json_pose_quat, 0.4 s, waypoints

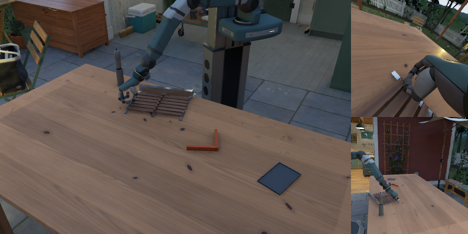R 109 -705 24, 27 -11 -96, -33 -94 2, 0, tips 18 39 106, 20 50 108, 7 45 63. Base. Camera 1489 -1066 880, -76 34 -55, 42 91 -1
{"arm": {"position": [0.109, -0.705, 0.024], "rotation": [0.034, 0.975, -0.164, 0.145], "gripper": 0.000, "thumb": [0.018, 0.039, 0.106], "index": [0.020, 0.050, 0.108], "middle": [0.007, 0.045, 0.063]}, "base": [0.000, 0.000, 0.000]}

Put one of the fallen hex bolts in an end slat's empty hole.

{"arm": {"position": [0.116, -0.706, 0.013], "rotation": [0.033, 0.976, -0.158, 0.145], "thumb": [0.019, 0.045, 0.103], "index": [0.020, 0.046, 0.105]}}
